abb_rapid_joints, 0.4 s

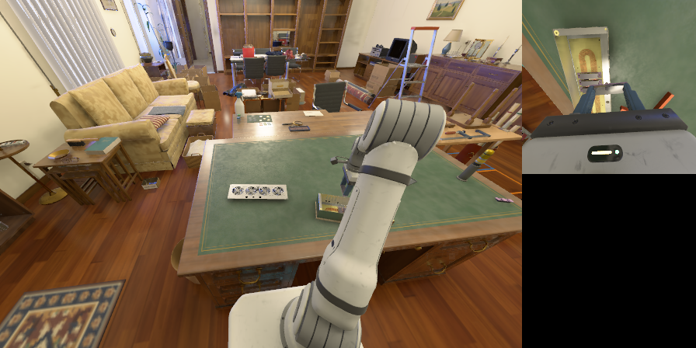R joints 34 31 99 0 50 71, 513 -311 129, 1 0 -100, 96 -27 1, 52. Torso joints 430. Base. Camera 7 140 709, 74 -9 -66, -12 -99 0
MoveAbsJ [34.4,31.3,99.0,-0.2,49.5,70.9], vmax, fine, tool0;
g_MoveTo 51.8;
Set_torso [430.0];
Set_base [0.0,0.0,0.0];

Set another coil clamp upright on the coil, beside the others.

MoveAbsJ [34.1,29.6,110.2,-0.4,40.2,75.5], vmax, fine, tool0;
g_MoveTo 42.0;
